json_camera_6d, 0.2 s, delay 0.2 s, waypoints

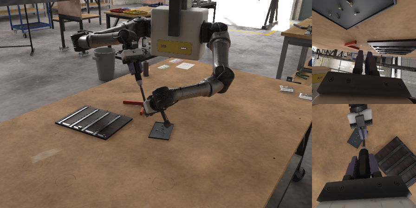R -93 -156 1361, 27 96 -11, -87 19 -45, 27. L -34 37 1331, -36 37 86, -87 20 -45, 10. Base. Camera 705, 2 -90 -43
{"right": {"position": [-0.093, -0.156, 1.361], "rotation": [0.407, -0.221, -0.887, -0.872, 0.194, -0.448], "gripper": 0.027}, "left": {"position": [-0.034, 0.037, 1.331], "rotation": [0.334, 0.908, -0.253, -0.873, 0.196, -0.446], "gripper": 0.010}, "base": [0.000, 0.000, 0.000]}

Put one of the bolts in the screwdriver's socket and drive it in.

{"right": {"position": [-0.098, -0.152, 1.361], "rotation": [0.415, -0.187, -0.890, -0.872, 0.196, -0.448], "gripper": 0.000}, "left": {"position": [-0.033, 0.038, 1.331], "rotation": [0.303, 0.912, -0.276, -0.889, 0.167, -0.426], "gripper": 0.010}, "base": [0.000, 0.000, 0.000]}
